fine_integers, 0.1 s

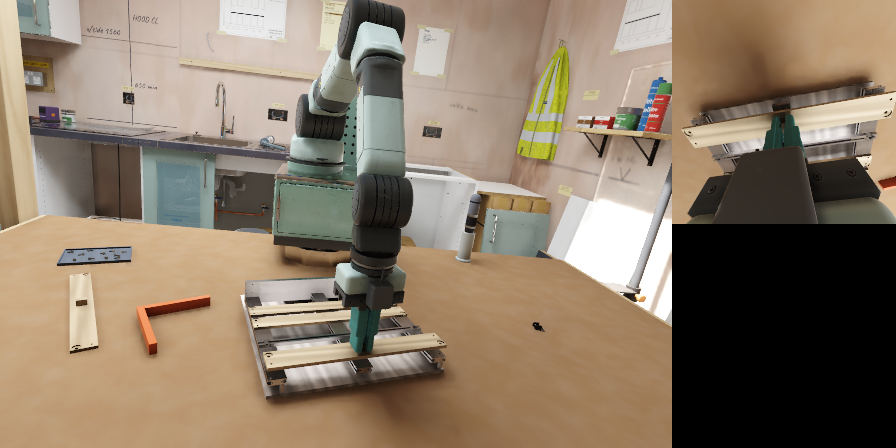R 534 60 825, 0 0 -100, 29 -96 0, 7. Camera 1062 -43 1160, -96 8 -27, 5 99 11
53372,6014,82502,-31039,-4580,43,669

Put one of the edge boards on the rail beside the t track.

53546,6181,81592,-31099,-4589,20,0
